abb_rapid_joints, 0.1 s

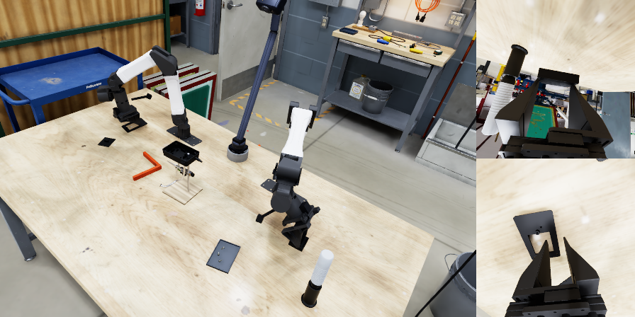R joints -48 9 114 64 94 -40, 187 -501 47, -13 5 -99, 14 99 3, 29. L joints -24 -3 118 46 133 68, 312 504 100, -5 72 -70, -99 -14 -6, 57. Camera 1019 725 921, -65 -46 -60, -63 77 9
T_ROB_R: MoveAbsJ [-48.2,8.7,114.2,64.3,93.8,-40.2], vmax, fine, tool0;
T_ROB_R: g_MoveTo 28.9;
T_ROB_L: MoveAbsJ [-23.7,-2.8,117.7,46.2,132.6,68.2], vmax, fine, tool0;
T_ROB_L: g_MoveTo 56.7;

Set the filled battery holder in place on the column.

T_ROB_R: g_MoveTo 29.1;
T_ROB_L: MoveAbsJ [-17.2,-4.0,113.8,49.7,132.0,67.7], vmax, fine, tool0;
T_ROB_L: g_MoveTo 46.7;
